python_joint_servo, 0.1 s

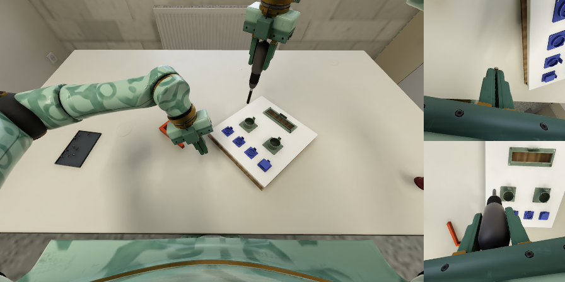R joints 120 21 -104 70 -105 108 -132, 598 -135 257, 0 0 -100, -58 -82 0, 34. L joints 84 30 -84 112 -117 91 62, 399 27 98, -20 -32 -93, 21 -94 28, 2. Torso joints 251. Base. Head 0 58. Camera 173 0 511, 53 0 -85, 0 -100 0
right.servo_j([2.102, 0.367, -1.823, 1.226, -1.836, 1.883, -2.311])
right.gripper.move(0.034)
left.servo_j([1.467, 0.526, -1.474, 1.948, -2.042, 1.581, 1.087])
left.gripper.move(0.002)
torso.move(0.251)
base.move(0.000, 0.000, 0.000)
head.move(0.000, 1.013)

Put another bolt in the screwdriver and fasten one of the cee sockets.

right.servo_j([2.151, 0.361, -1.794, 1.321, -1.824, 1.910, -2.221])
right.gripper.move(0.000)
left.servo_j([1.448, 0.609, -1.417, 1.932, -1.852, 1.515, 0.615])
left.gripper.move(0.000)
torso.move(0.245)
